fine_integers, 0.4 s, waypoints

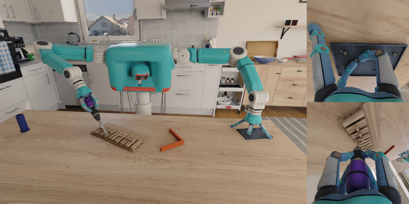R 395 -195 155, 24 49 -84, 5 86 51, 29, tips 0 -21 123, 21 0 122, 0 21 122, -21 0 122. L 308 653 2, 0 0 -100, -85 52 0, 11, tips 0 12 111, 94 0 111, 0 -12 111, -95 0 110. Base. Camera 1140 234 535, -91 -12 -40, -13 99 -2
39487,-19494,15536,1683,28130,7705,2852,0,-2076,12272,2059,0,12182,0,2116,12213,-2072,0,12225,30843,65340,163,-15318,27387,24,1063,0,1206,11065,9389,0,11065,0,-1196,11066,-9463,0,11002,0,0,0

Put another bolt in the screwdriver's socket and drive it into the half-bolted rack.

39214,-20111,16756,1682,28131,7695,1365,100,221,11054,-944,-200,10374,300,-984,10309,925,-200,10333,30859,65329,-113,-15322,27406,-7,38,0,434,11133,9722,0,10738,0,-454,11133,-9633,0,10840,11,2,-6
